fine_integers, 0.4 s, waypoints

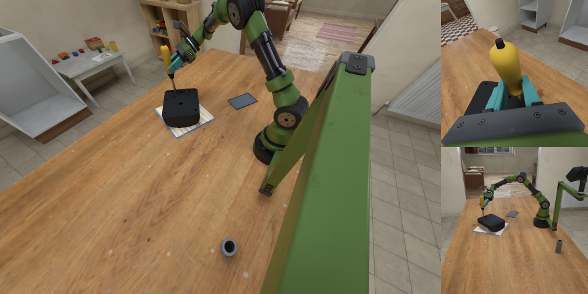R 549 -46 210, 49 70 -52, 82 -57 0, 33. Camera 16 436 537, 29 -51 -81, -87 -49 0
54933,-4559,21046,-21267,-11163,-12000,3324

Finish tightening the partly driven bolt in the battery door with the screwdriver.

54838,-4707,23413,-20848,-11605,-11800,46
